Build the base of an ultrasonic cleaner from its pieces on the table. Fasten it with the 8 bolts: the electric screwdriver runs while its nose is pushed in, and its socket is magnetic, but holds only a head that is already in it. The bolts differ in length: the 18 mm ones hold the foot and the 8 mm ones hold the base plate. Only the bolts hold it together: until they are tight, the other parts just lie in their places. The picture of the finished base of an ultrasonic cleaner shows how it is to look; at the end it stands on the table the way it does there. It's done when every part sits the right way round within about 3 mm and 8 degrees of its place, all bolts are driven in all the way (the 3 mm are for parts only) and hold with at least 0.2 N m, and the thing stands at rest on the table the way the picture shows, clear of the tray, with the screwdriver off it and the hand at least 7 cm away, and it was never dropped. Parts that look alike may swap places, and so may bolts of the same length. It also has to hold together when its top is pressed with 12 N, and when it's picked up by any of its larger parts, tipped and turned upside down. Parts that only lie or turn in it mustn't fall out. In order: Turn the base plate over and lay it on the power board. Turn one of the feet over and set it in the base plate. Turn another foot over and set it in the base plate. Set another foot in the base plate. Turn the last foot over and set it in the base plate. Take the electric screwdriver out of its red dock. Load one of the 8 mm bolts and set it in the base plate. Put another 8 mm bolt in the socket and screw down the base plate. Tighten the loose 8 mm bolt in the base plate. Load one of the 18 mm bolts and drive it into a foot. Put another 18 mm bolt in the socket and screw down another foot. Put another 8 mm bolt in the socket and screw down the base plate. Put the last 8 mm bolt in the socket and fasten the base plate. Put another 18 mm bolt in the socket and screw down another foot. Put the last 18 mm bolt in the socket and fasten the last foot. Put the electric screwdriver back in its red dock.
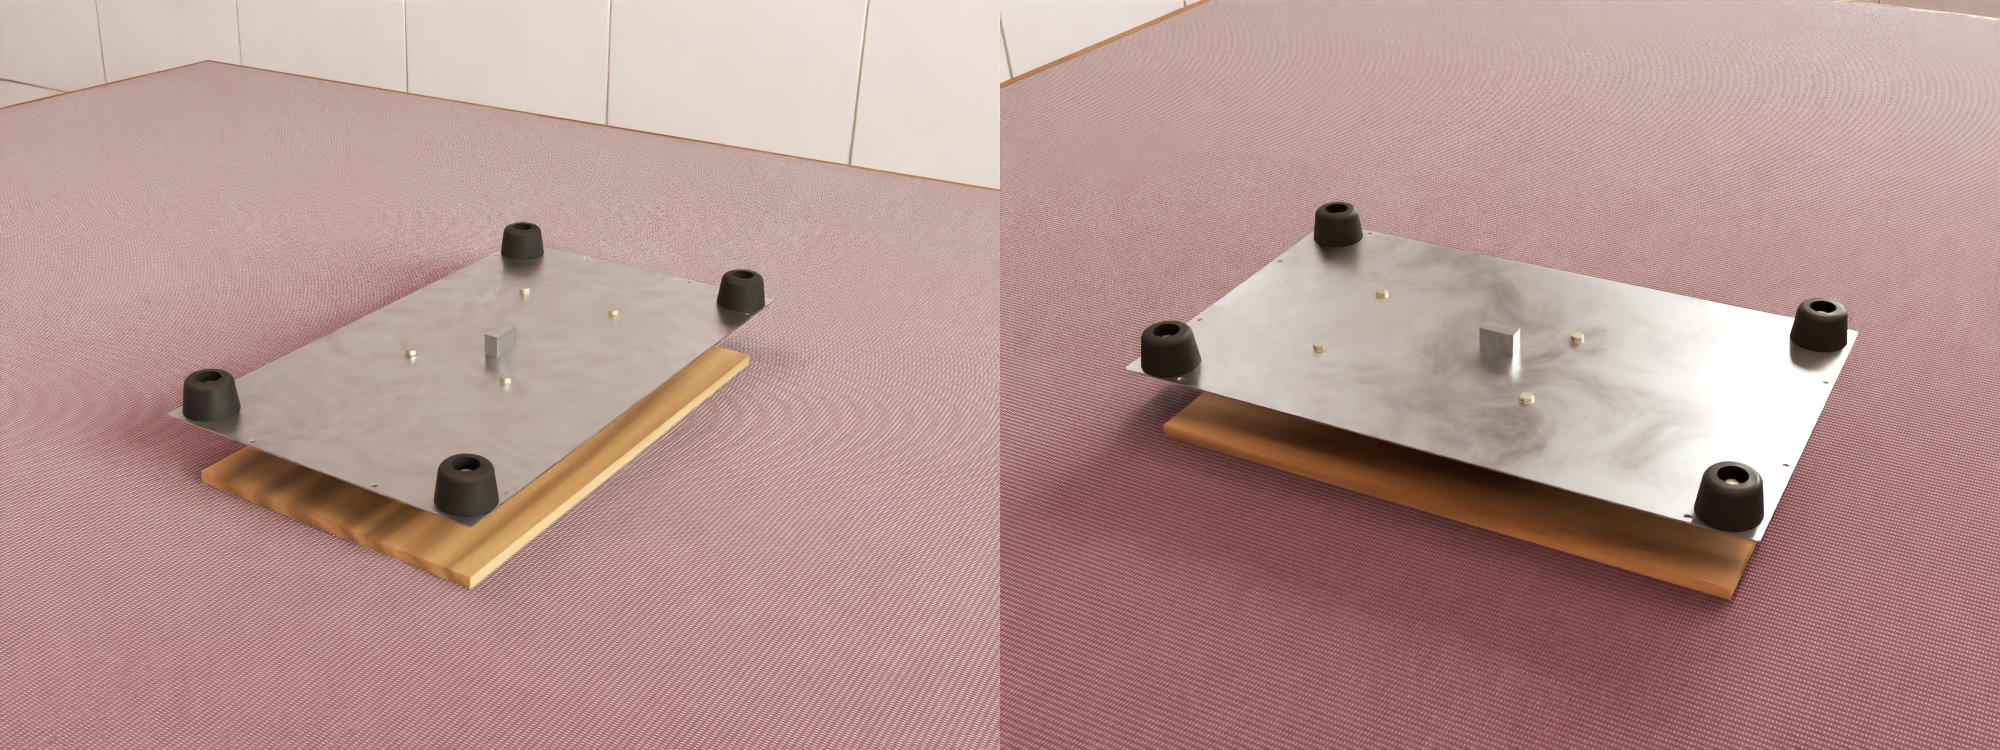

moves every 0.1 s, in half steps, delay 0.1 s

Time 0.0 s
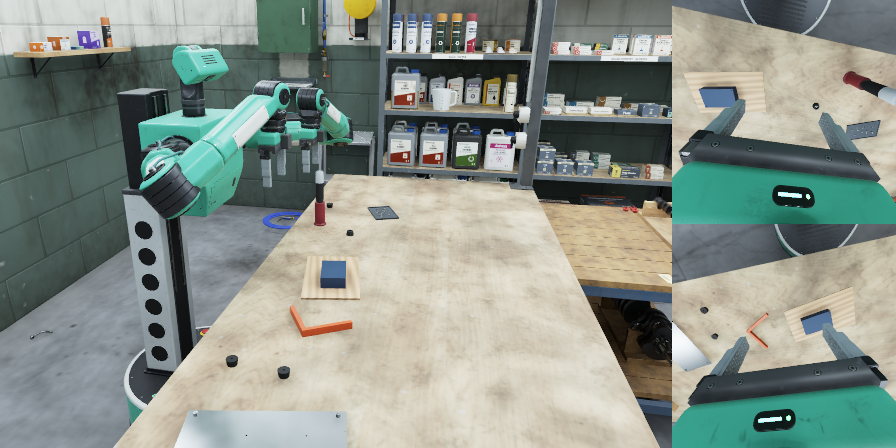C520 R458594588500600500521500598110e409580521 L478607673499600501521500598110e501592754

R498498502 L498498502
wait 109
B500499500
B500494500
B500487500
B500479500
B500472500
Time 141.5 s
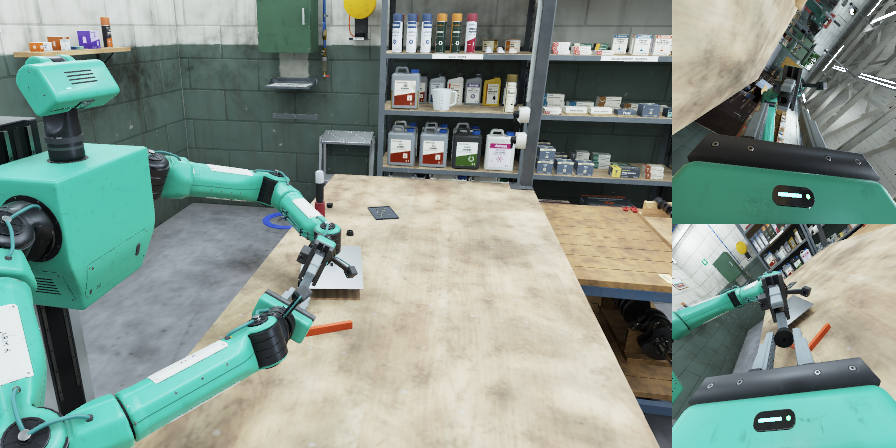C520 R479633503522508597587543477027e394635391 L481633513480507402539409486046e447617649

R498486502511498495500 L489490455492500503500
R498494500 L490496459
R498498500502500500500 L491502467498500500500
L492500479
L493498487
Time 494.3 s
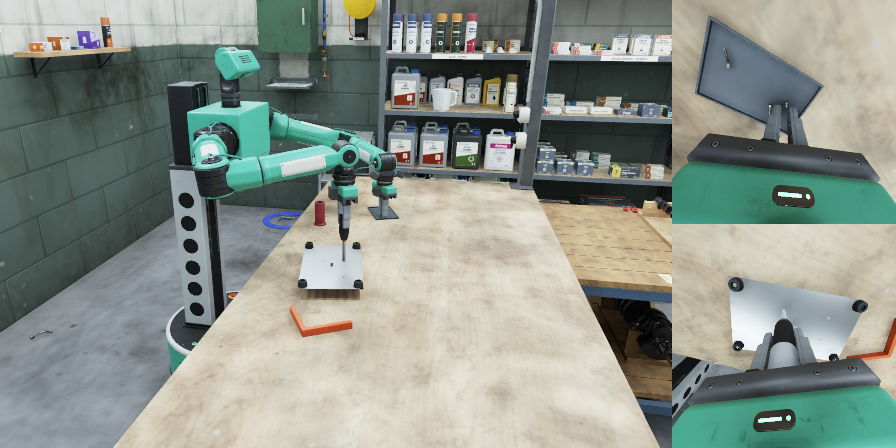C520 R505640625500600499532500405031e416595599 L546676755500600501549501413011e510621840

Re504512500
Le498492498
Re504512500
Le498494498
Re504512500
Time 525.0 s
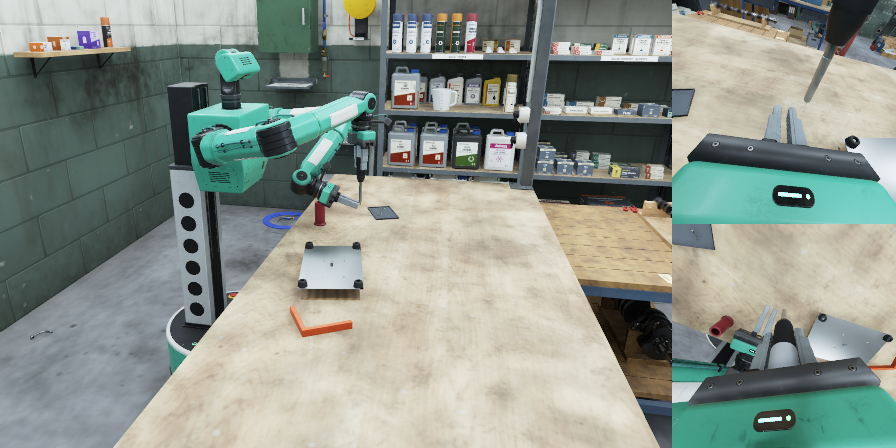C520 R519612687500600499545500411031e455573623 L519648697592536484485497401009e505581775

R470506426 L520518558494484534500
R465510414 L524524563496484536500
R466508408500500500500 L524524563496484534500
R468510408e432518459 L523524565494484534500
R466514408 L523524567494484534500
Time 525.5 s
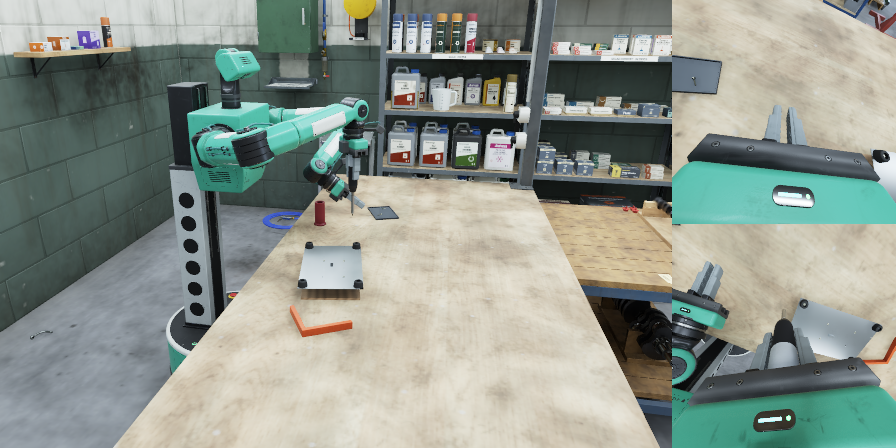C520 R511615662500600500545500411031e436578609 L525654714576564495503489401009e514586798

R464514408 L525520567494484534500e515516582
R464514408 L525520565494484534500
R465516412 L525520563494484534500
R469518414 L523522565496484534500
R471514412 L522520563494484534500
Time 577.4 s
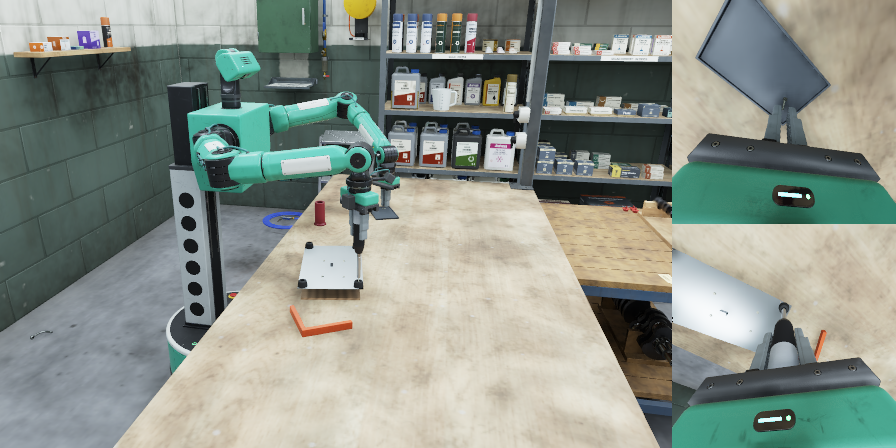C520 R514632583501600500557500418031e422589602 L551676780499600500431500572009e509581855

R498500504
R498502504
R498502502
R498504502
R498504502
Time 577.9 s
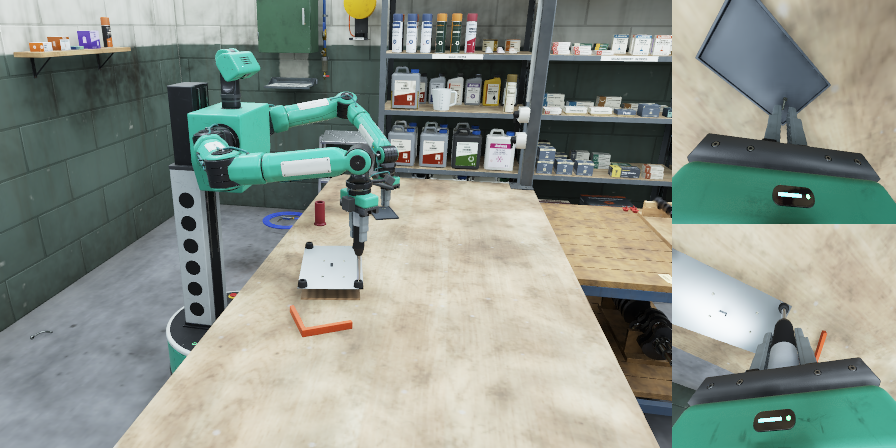C520 R514634582501600500557500418031e422590601 L551676780499600500431500572009e509581855

R494502499
R494500497
R498498500
R504498502
R501498508
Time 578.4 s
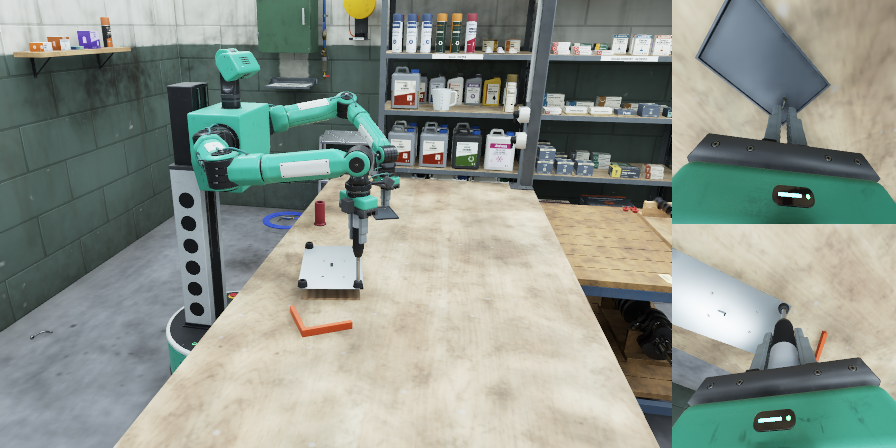C520 R514635582501600500557500418031e422590601 L550676781499600500431500572009e509581855

R495496512
R492496503
R490498495
R499498494502500502500
R506498499
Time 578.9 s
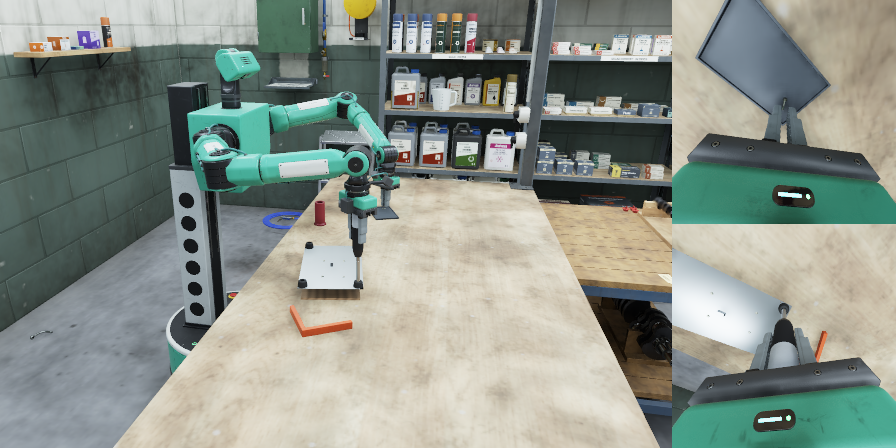C520 R513635582502600500557499418031e421591601 L551676780499600500431500572009e509581855

R505498507
R499498514
R489498507
R484498500
R492498499
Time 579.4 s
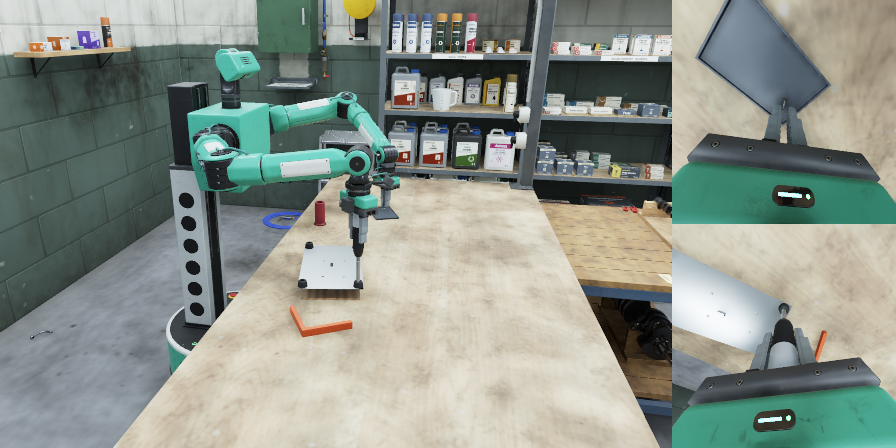C520 R513635583502600499557498418031e420591601 L551676780499600500431500572009e509581855

R500498500
R502498502
hold
hold
hold
hold
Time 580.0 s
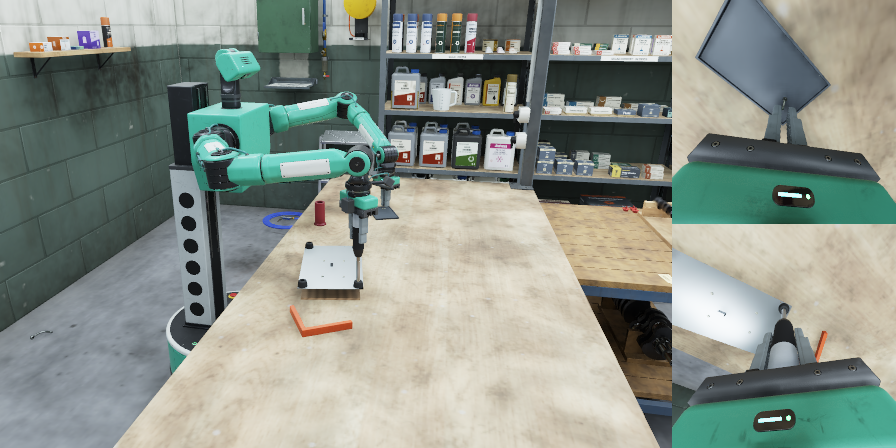C520 R513635582501600500557499418031e422591601 L551676781499600500431500572009e509581855

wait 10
R498496502
R500494502
R502496500
R502496502
R499496508
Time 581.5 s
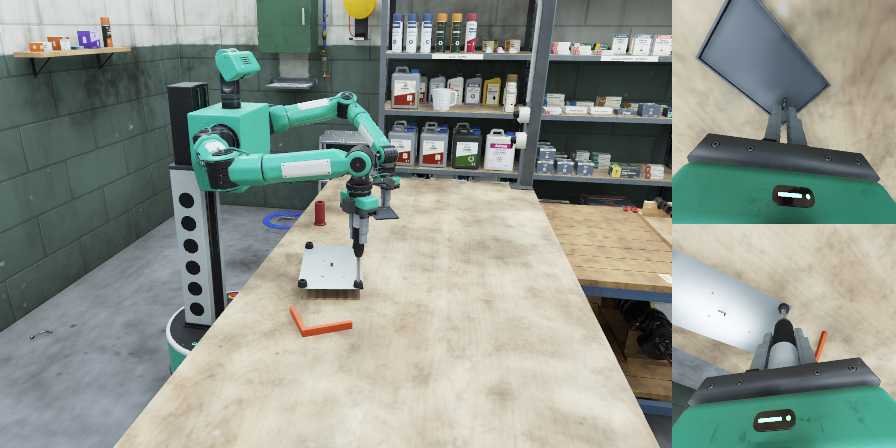C520 R514635582500600500557500418031e423591602 L551676780499600500431500572009e509581855

R495496508
R492496501
R494498495
R503498494
R506498501
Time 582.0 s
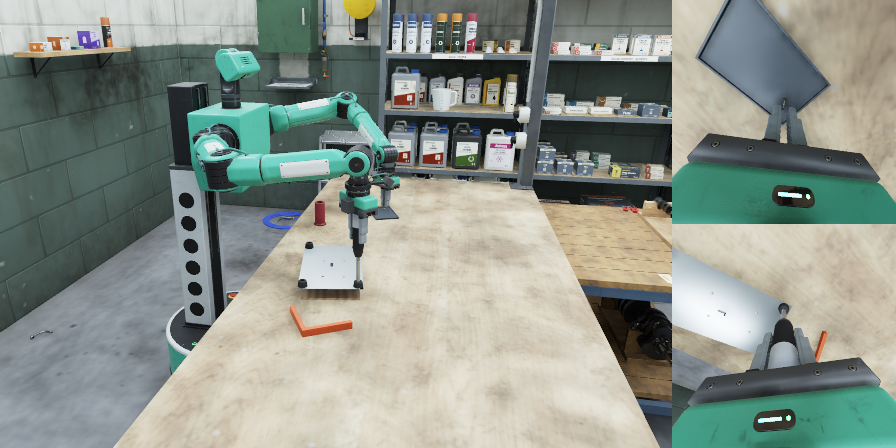C520 R513635582501600501557500418031e422591601 L550676781499600500431500572009e509581855

R505500509
R497500510
R487500505
R488500497
R497500490
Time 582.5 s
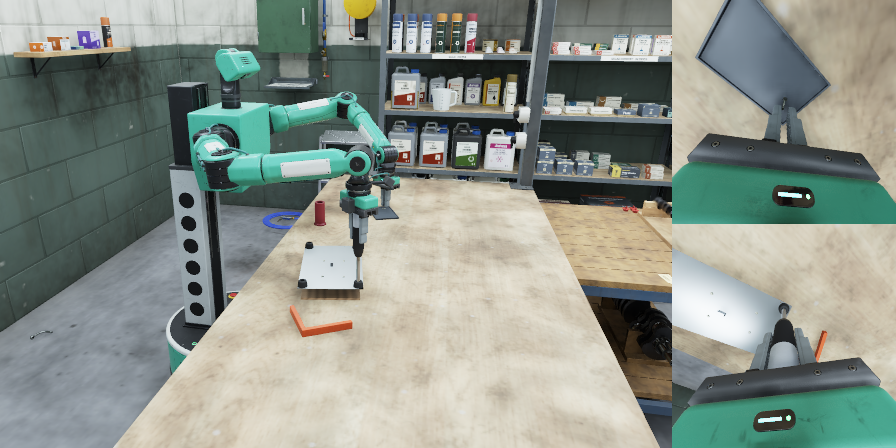C520 R513635582501600499557499418031e422591601 L551676781499600500431500572009e509581855

R505500494
R509500507
R503498512e506494503
R491498511
R487498507
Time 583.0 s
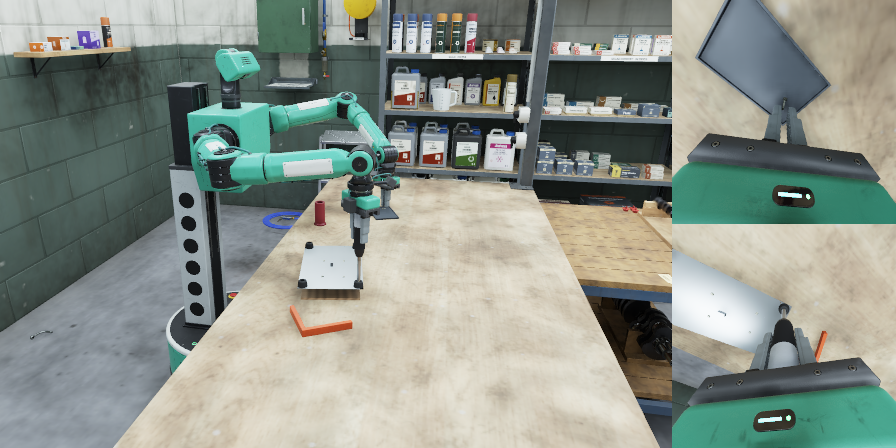C520 R514635583500600499557499418031e422590602 L551676780499600500431500572009e509581855

R496496502
R502496500
hold
hold
R498496502
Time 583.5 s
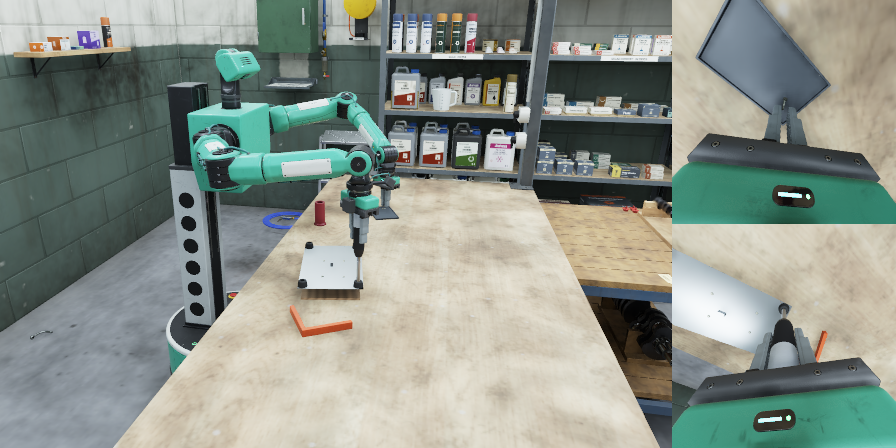C520 R514635582500600500557500418031e423590602 L551676780499600500431500572009e509581855

hold
hold
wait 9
R498498504
R498504504
R498506504
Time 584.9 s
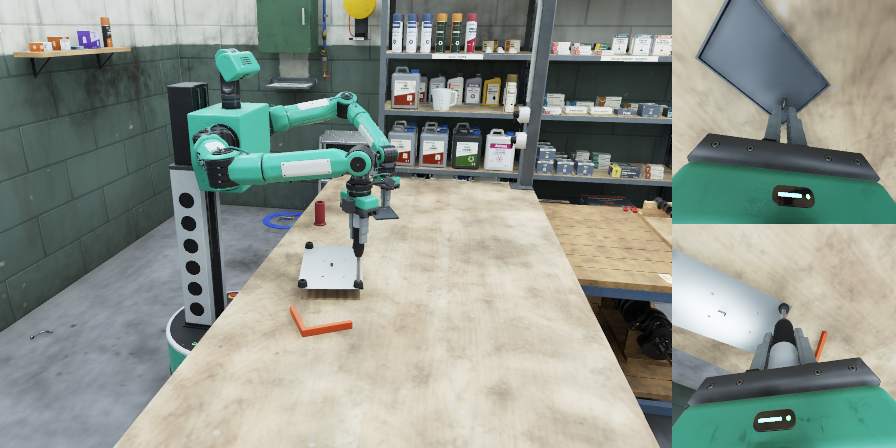C520 R514635582500600500557499418031e422590602 L551676780499600500431500572009e509581855

R500506502
R500508502
hold
R498506502
R498506502
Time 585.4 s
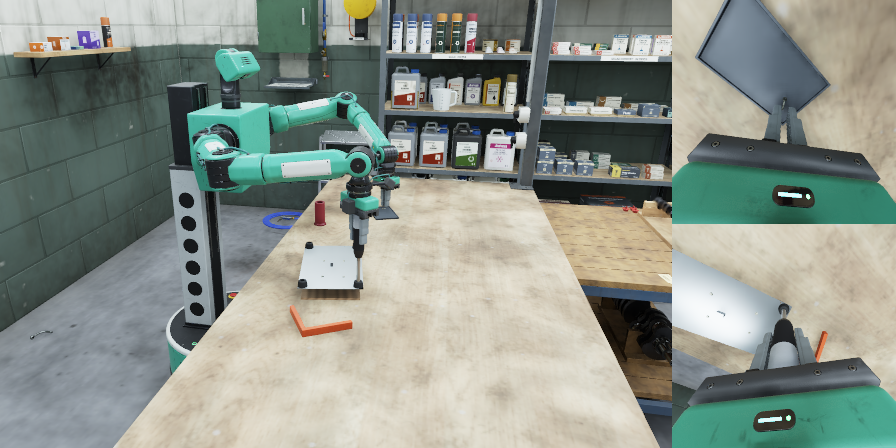C520 R514636582500600499557499418031e423590602 L550676781499600500431500572009e509581855

hold
hold
R500508502
hold
hold
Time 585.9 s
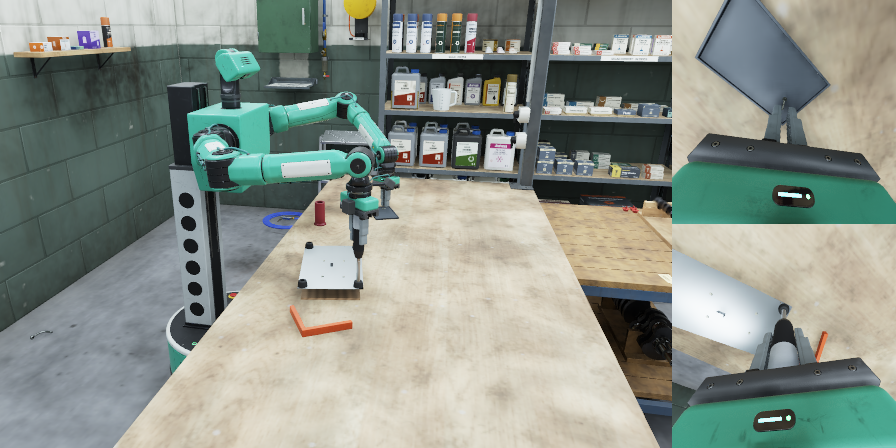C520 R514636582500600499557499418031e423590602 L550676781499600500431500572009e509581855

R498506502
hold
hold
R498508502
hold
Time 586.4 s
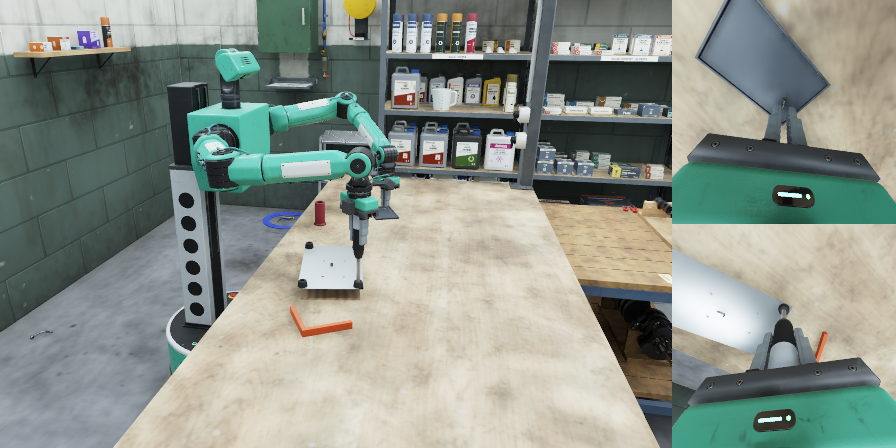C520 R514636582500600499557499418031e422590602 L550676781499600500431500572009e509581855

hold
hold
hold
hold
R500508502
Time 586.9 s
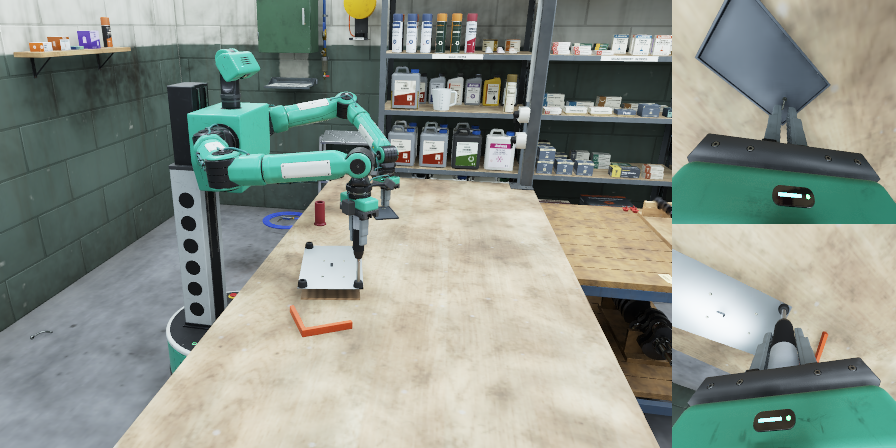C520 R514636582500600499557499418031e422591601 L550676781499600500431500572009e509581855

hold
hold
hold
hold
R498508502
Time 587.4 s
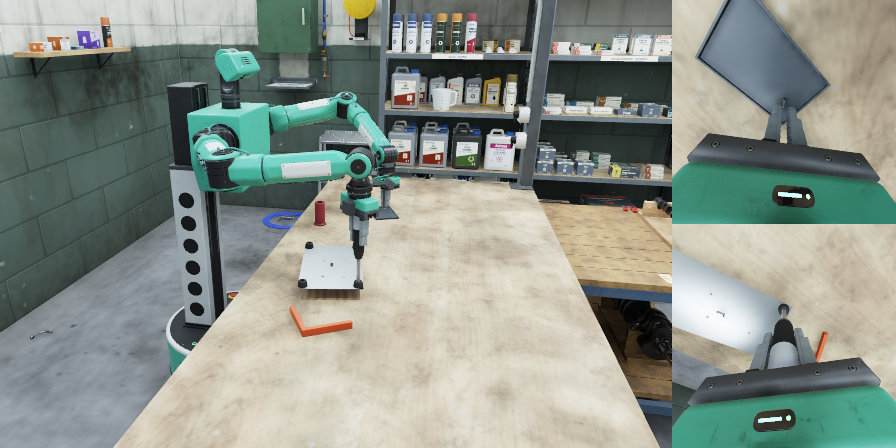C520 R514636582500600499557499418031e423591602 L550676781499600500431500572009e509581855

hold
hold
hold
hold
hold
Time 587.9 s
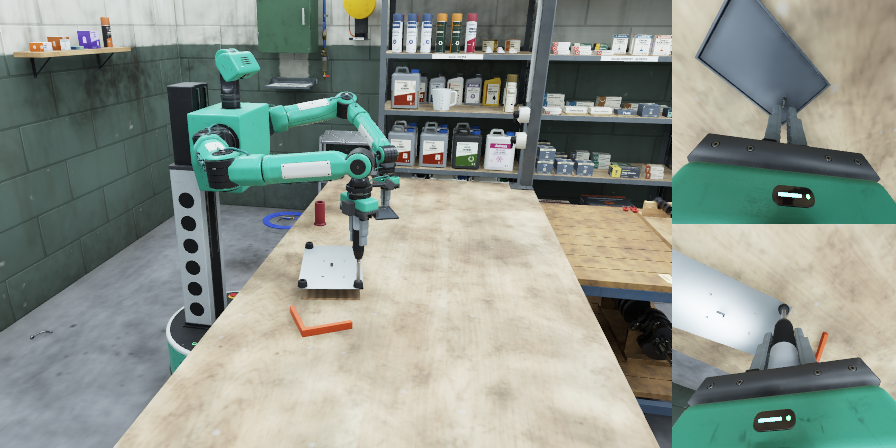C520 R514636582500600499557499418031e422591602 L550676781499600500431500572009e509581855

Re514562503
Le503496494
Re508528503
hold
hold
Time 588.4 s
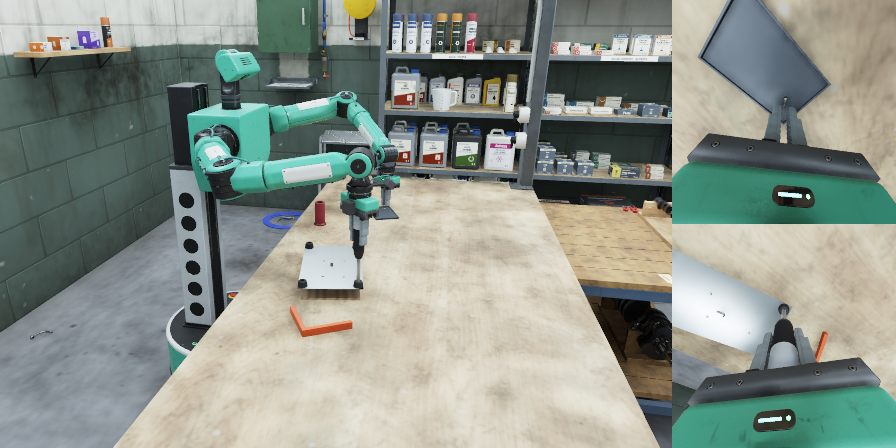C520 R514637582500600499557499418031e424597602 L550676780499600500431500572009e509581854

hold
hold
hold
R498508502
hold
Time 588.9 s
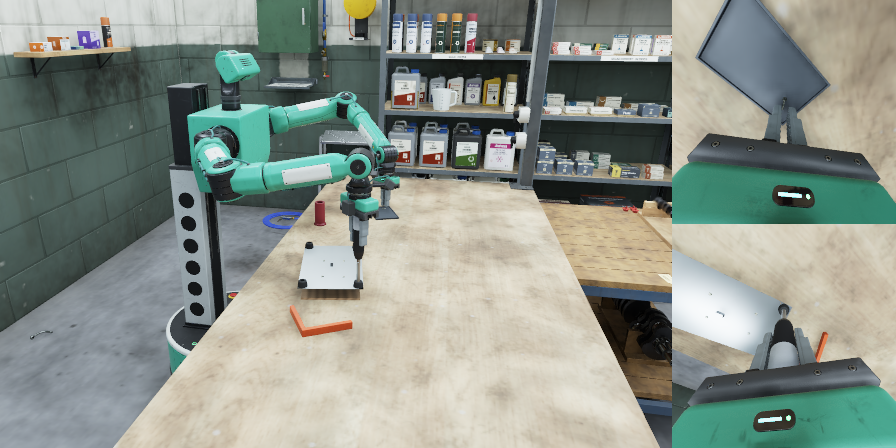C520 R514637582500600499557499418031e424598602 L550676781499600500431500572009e509581855

hold
hold
hold
R498508502
hold
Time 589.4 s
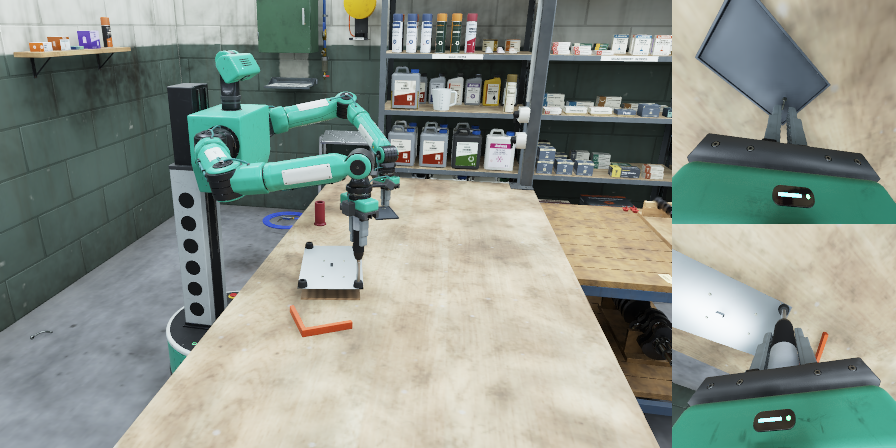C520 R514637582500600499557499418031e424598602 L550676781499600500431500572009e509581855

hold
hold
hold
hold
R498508502
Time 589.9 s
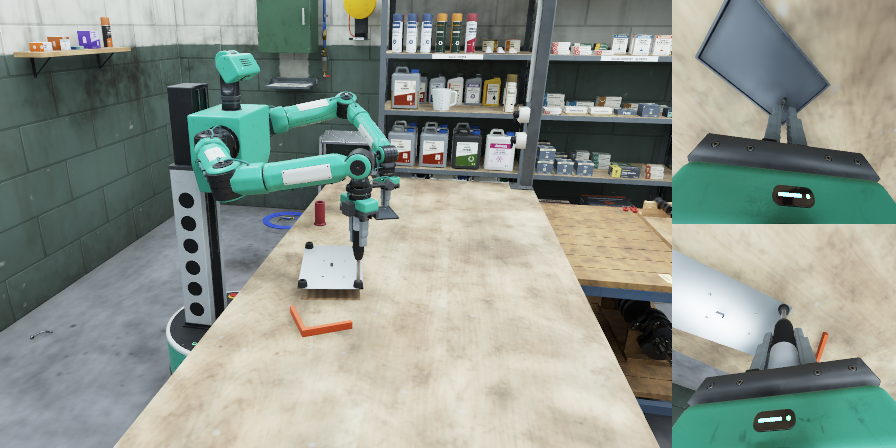C520 R514637583500600499557499418031e423598602 L550676781499600500431500572009e509581855

hold
hold
L498500500
L498506498
L500510498
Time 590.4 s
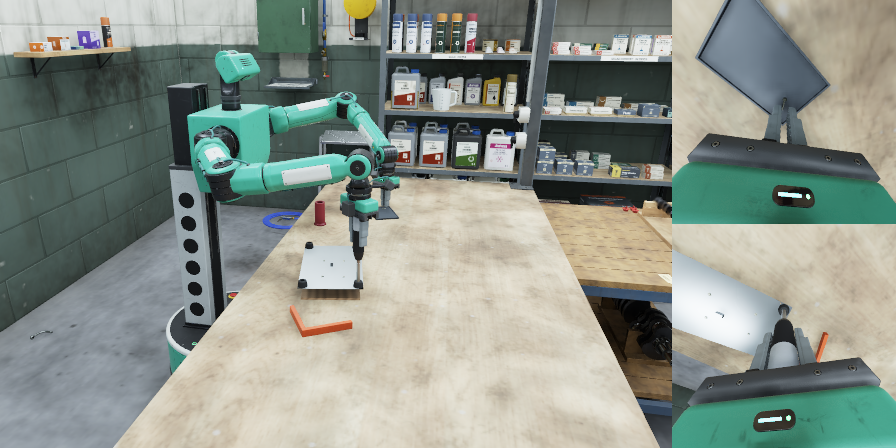C520 R514637583500600499557499418031e423598602 L550676780499600500431500572009e509581854

L500512498
L498510498
R498508502 L498506500
L500502500
L500500502500500500503
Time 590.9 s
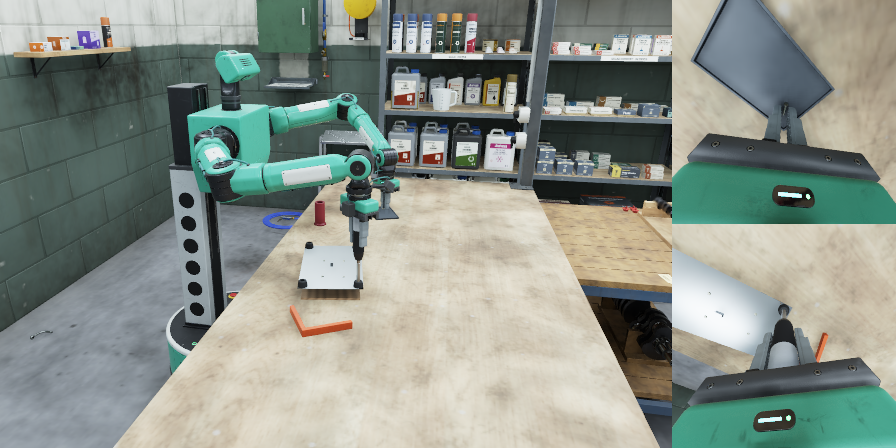C520 R514637582500600499557499418031e423598602 L551678780499600500431500572009e509583853

L500500502500500500503
L500500500500500500494
hold
hold
L498500502500500500495
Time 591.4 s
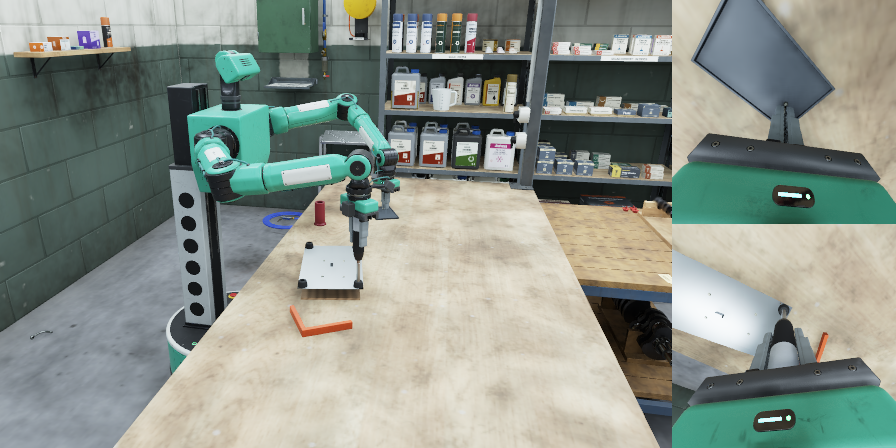C520 R514637582500600499557499418031e423598602 L551678780499600500431500572003e509583853

hold
hold
hold
hold
hold
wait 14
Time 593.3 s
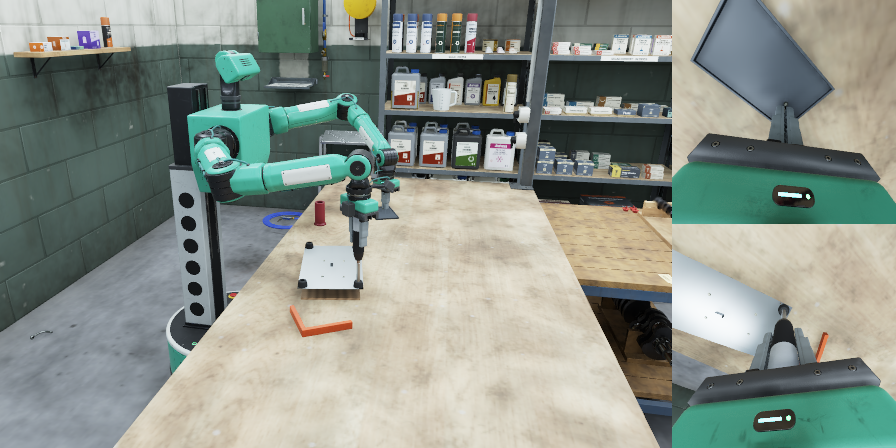C520 R514637582500600499557499418031e423598602 L551678780499600500431500572002e509583853

hold
hold
hold
hold
R500486502 L500496500
R500448504 L500490500
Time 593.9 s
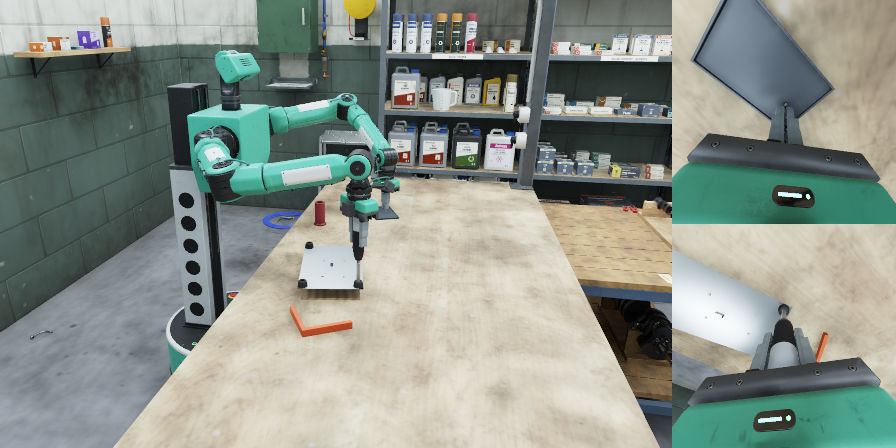C520 R514637582500600499557499418031e423598602 L551678780499600500431500572002e509583853

R500434504 L498478500
R496450504 L496466502
R496478504 L498468500
L500484500
L500496500
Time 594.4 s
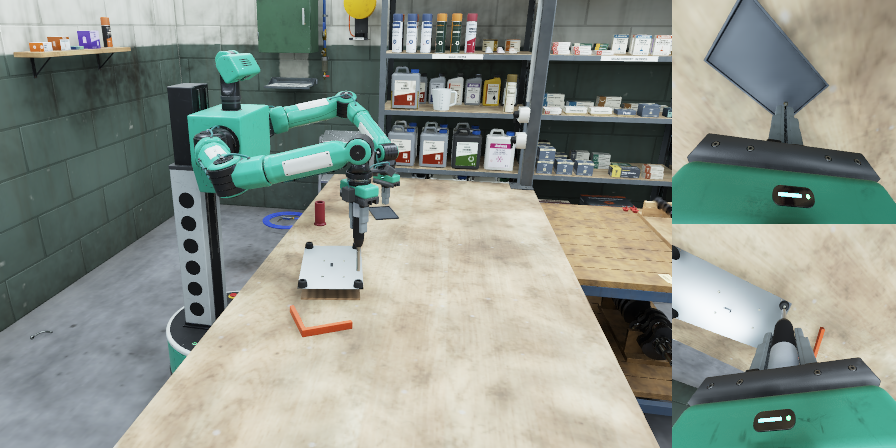C520 R514627583500600500557500418031e425595602 L550673779499600500431500572002e509580854

hold
hold
R498494504
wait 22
R498494504 L498498502
R497492510 L494496497498500502500
R496488518 L491492487496500504500
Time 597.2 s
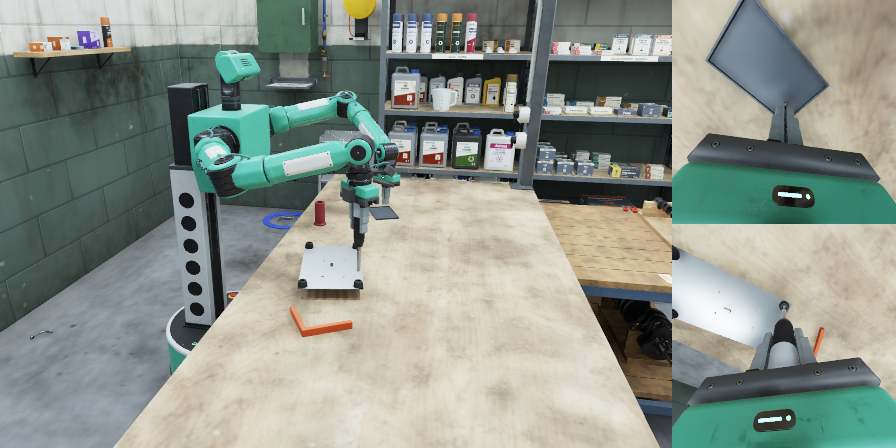C520 R514627583500600500557500418031e425595602 L550673779499600500431499572002e509580854

R491482531 L479486470491500507500
R485478547 L467480450487500513500
R480476560 L457478431480498518500e510512479
R476478572 L451480416475498524500
R476478578 L445482408473498525500
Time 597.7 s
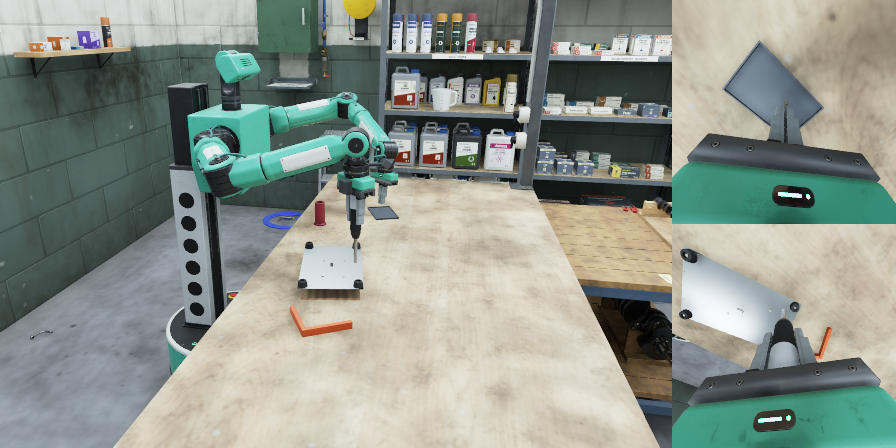C520 R511624592500600499557499418031e421594601 L544669768490599490431500572002e510581852

R476476578 L440484403473498525500
R478474578 L442480403473498523500e514532463
R479474580 L443480408473498525500
R477474580 L443478410473498525500
R475476580 L443478413473498525500
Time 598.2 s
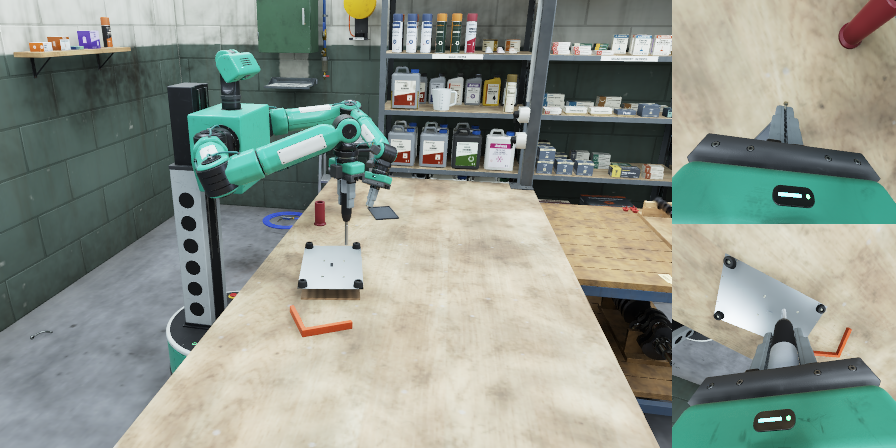C520 R505619612500600499557499418031e418594600 L530664742469589467429501571002e513589844

R475476580e502482502 L443478411473498523500e508544463
R475478582 L443478410473498523500
R478476578 L443474408473498525500
R482478578e515476506 L442472405473498525500
R482480578e515468508 L442472405473498525500
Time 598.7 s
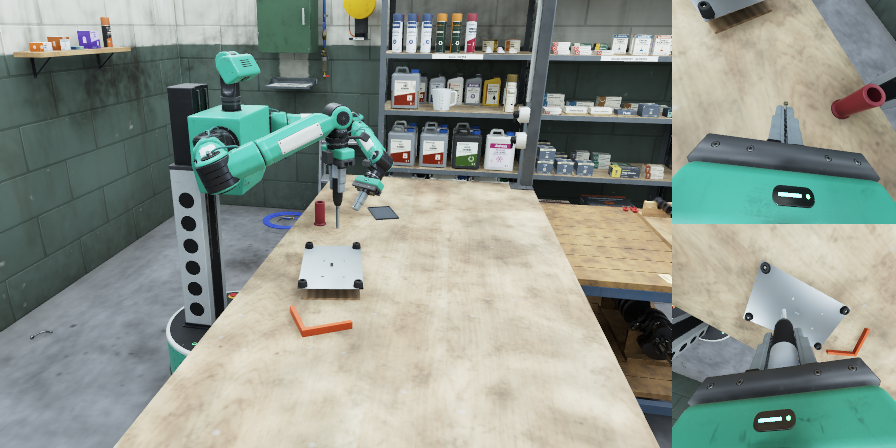C520 R499613635500600500557499418031e419590601 L513658714449567446428501569002e516604831

R480480578 L443472410475498524500
R477478580e523480508 L443476410475498526500e494562441
R475476580e523466510 L449474410473498525500
R475480584 L447476410473498525500
R479486582 L449478410473496523500
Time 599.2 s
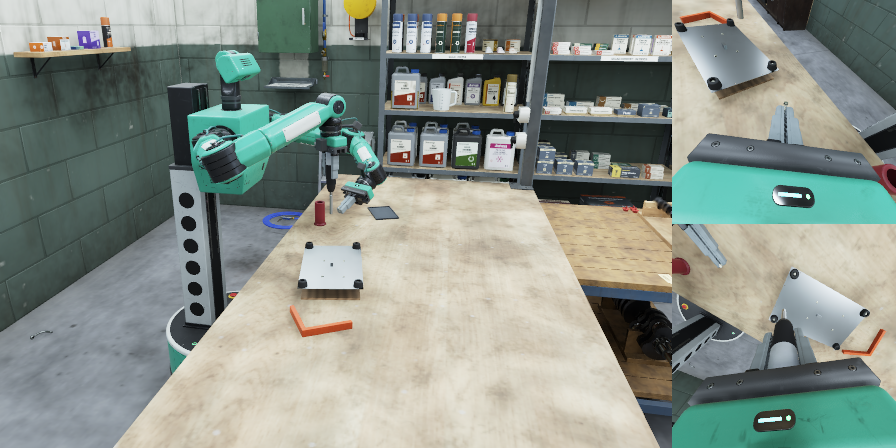C520 R494609653500600500557500418031e422583602 L500651691438542434427500568002e515617819

R482490571e531484515 L455478417476498522500
R484496553 L461480428480498520500
R490502533 L473484451486498515500
R494508519 L483490472491498509500
R499508510 L493496489
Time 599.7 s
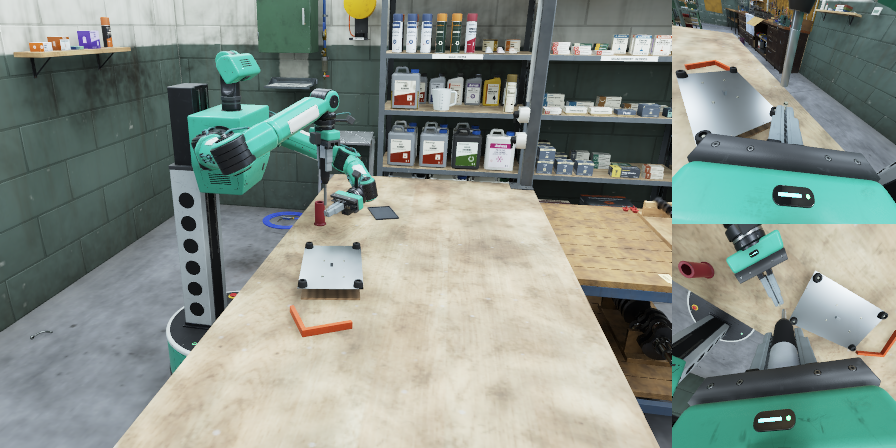C520 R489608669500600500557500418031e428580605 L490646671434516427426499567002e509633803

R501506506
L498496502498500500500
hold
hold
hold
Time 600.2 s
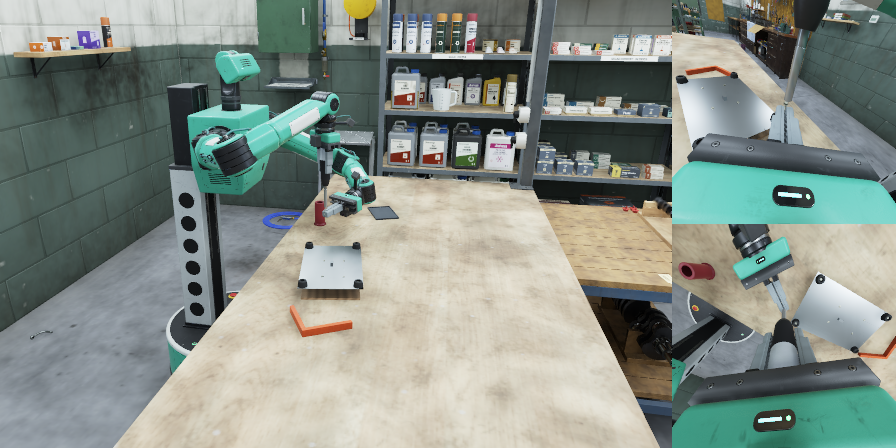C520 R490610670500600500557500418031e428581605 L489646669434513426425500567002e508635801

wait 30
R498500500
R496504498
R494504497
R494502499
R494502497
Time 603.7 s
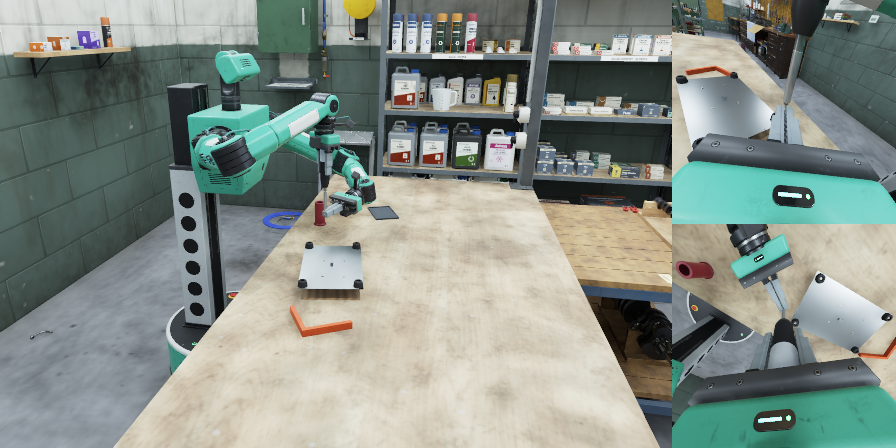C520 R489611669500600500557500418031e428581605 L489646669434513426425500567002e508635801

R494502495
R500500498
R508500505
R505500511
R497498512
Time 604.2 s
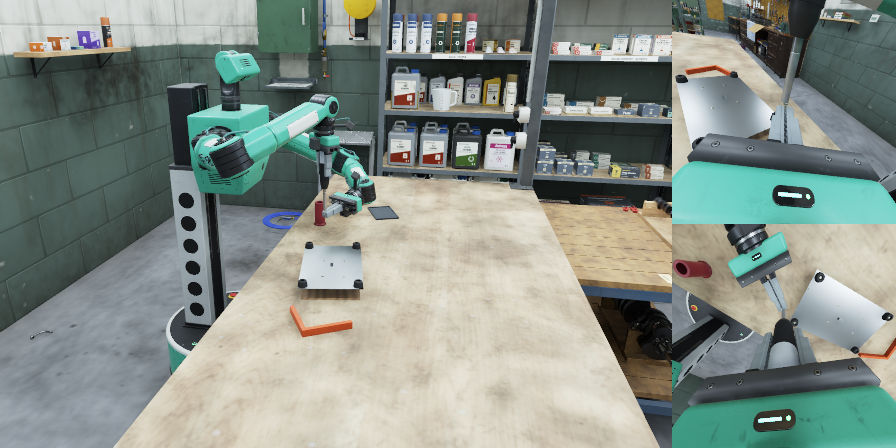C520 R490612669500600500557500418031e428582605 L489647669434514426425500567002e508635801

R489498507
R486498499 L498494502
R495498493
R502498496
R506498503
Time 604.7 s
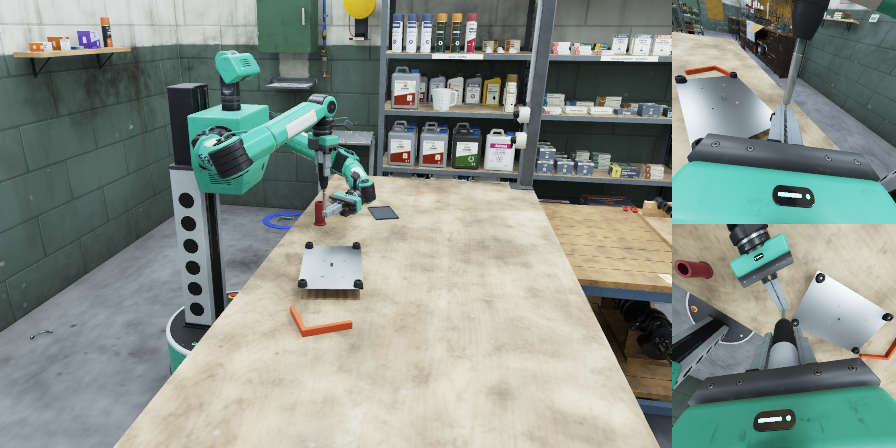C520 R488612668501600501557500418031e426582604 L489646669434514426425500567002e508634801

R503498508
R497498508
R494500503
R494500497
R496500496
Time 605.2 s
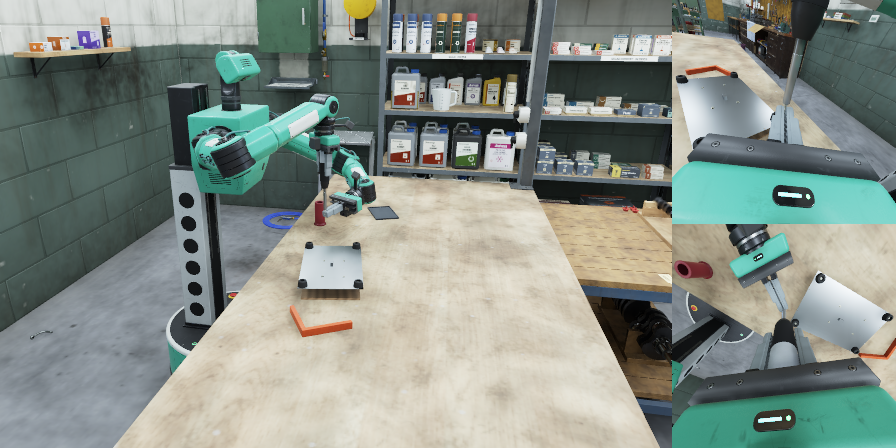C520 R489612669500600500557500418031e427582604 L489646669434514426426500567002e508634801

R500498500
R500498504
hold
R498498504
hold
